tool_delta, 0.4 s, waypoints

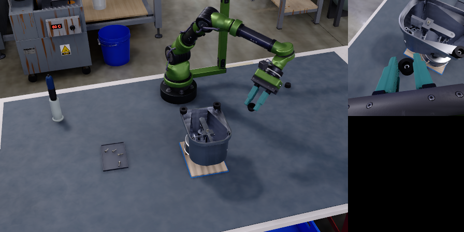R 263 959 1270, -53 70 -48, -76 -14 64, 28. Camera 1209, -1 62 78, 100 2 0

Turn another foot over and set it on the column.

R562511568500533514472
